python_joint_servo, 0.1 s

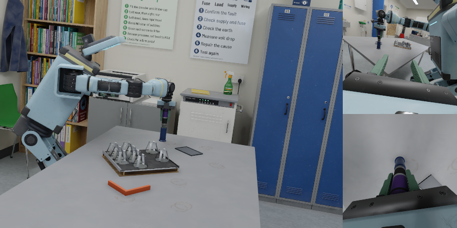R joints 117 10 -90 57 -91 89 -37, 633 -76 143, 1 0 -100, 99 -10 1, 33. L joints -26 55 44 108 -23 83 -98, 286 402 191, 24 -97 0, -97 -24 0, 62. Torso joints 390. Base. Camera 198 -2370 649, 20 96 -20, 98 -18 11
right.servo_j([2.039, 0.171, -1.563, 0.987, -1.595, 1.562, -0.653])
right.gripper.move(0.033)
left.servo_j([-0.452, 0.962, 0.772, 1.879, -0.396, 1.452, -1.705])
left.gripper.move(0.062)
torso.move(0.390)
base.move(0.000, 0.000, 0.000)

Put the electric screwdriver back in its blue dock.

right.servo_j([2.038, 0.171, -1.563, 0.988, -1.595, 1.559, -0.652])
right.gripper.move(0.000)
left.servo_j([-0.452, 0.963, 0.772, 1.878, -0.395, 1.453, -1.705])
